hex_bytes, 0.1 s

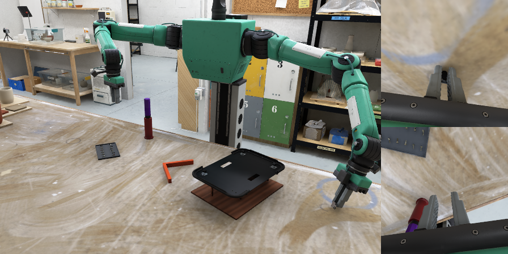R -361 452 1435, 0 100 0, -70 0 72, 22. L 505 628 867, -32 94 -8, 23 0 -97, 10. Base. Camera 650, 0 38 92, 100 -1 0

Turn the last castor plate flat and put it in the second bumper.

800800800800800800CC67E77F47DC8098D8825EA2800800800
